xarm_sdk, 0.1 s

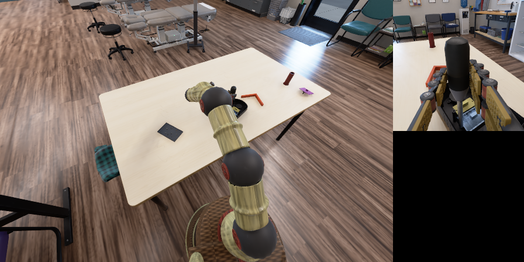R 776 -151 159, 10 -98 -17, -100 -10 1, 36. Base. Camera 51 183 793, 58 -8 -81, -13 -99 0
arm.set_servo_cartesian([775.8, -150.6, 159.3, 178.0, -80.2, -82.4])
arm.set_gripper_position(229)
base.move(0.0, 0.0, 0.0)

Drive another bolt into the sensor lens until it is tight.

arm.set_servo_cartesian([775.5, -151.5, 153.2, 178.9, -79.7, -83.2])
arm.set_gripper_position(0)
base.move(0.0, 0.1, 0.0)
